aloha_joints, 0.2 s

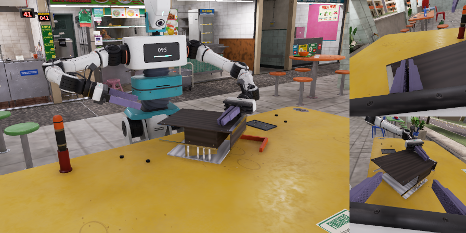R joints 59 75 -63 87 -29 67 -85, 488 -264 238, 20 91 -36, 98 -21 0, 128. L joints 64 31 -76 62 -29 36 -89, 664 26 157, 39 -89 -25, -92 -40 -3, 6. Torso joints 332. Base. Camera 1543 -577 500, -87 40 -29, 42 91 -4
[1.120, 0.549, -1.331, 1.091, -0.513, 0.621, -1.561, 0.05, 1.023, 1.306, -1.096, 1.525, -0.508, 1.173, -1.481, 1.00, 0.332, 0.000, 0.000, 0.000]

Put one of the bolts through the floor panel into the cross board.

[1.120, 0.548, -1.332, 1.088, -0.514, 0.622, -1.560, 0.16, 1.024, 1.305, -1.096, 1.524, -0.509, 1.173, -1.480, 1.00, 0.332, 0.000, 0.000, 0.000]
